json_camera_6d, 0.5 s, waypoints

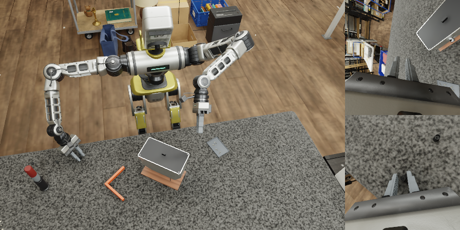R -504 228 1441, 41 73 55, -49 69 -54, 24. L 118 66 1147, -4 100 4, -14 -4 99, 16. Base. Camera 1316, 3 -61 -79
{"right": {"position": [-0.504, 0.228, 1.441], "rotation": [0.771, 0.045, -0.635, -0.486, 0.686, -0.541], "gripper": 0.024}, "left": {"position": [0.118, 0.066, 1.147], "rotation": [-0.990, -0.030, -0.138, -0.136, -0.044, 0.990], "gripper": 0.016}, "base": [0.000, 0.000, 0.000]}

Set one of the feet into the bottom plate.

{"right": {"position": [-0.504, 0.230, 1.444], "rotation": [0.771, 0.046, -0.635, -0.487, 0.686, -0.541], "gripper": 0.010}, "left": {"position": [0.118, 0.066, 1.147], "rotation": [-0.990, -0.030, -0.138, -0.137, -0.044, 0.990], "gripper": 0.016}, "base": [0.000, 0.000, 0.000]}
